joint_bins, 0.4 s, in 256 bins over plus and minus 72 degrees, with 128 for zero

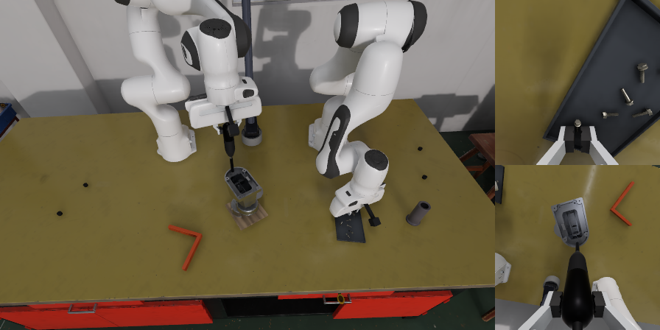R joints 6 -30 33 136 16 70 15, 365 -72 381, 1 -1 -100, 26 -97 1, 33. L joints 9 21 -4 156 22 4 -177, 438 362 16, 0 0 -100, 34 -94 0, 7. Camera 969 -6 884, -67 -2 -74, 2 100 -4

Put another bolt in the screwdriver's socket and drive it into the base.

128 128 128 129 128 126 128 72 128 128 128 128 128 128 128 1
